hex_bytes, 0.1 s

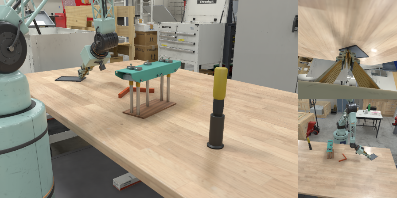R -370 338 1554, -51 61 60, -76 0 -65, 1. Base. Camera 371, 0 30 96, 100 0 0

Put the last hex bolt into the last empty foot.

7F0805816800800800F69800800800
